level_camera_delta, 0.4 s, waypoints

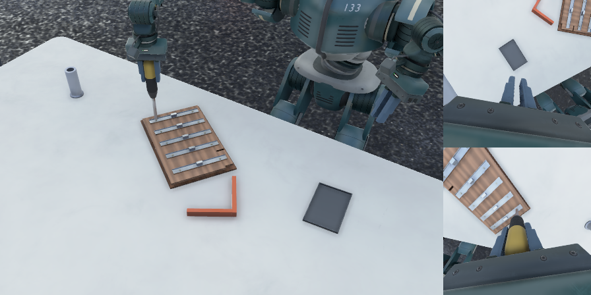R -208 747 1102, 0 100 0, -100 0 4, 33. L 378 648 805, -29 95 -10, -31 1 95, 12. Base. Camera 1692, 0 68 73, 100 -1 0

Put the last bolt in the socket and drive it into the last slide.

R500505499500500500468 L500500500 B500500500
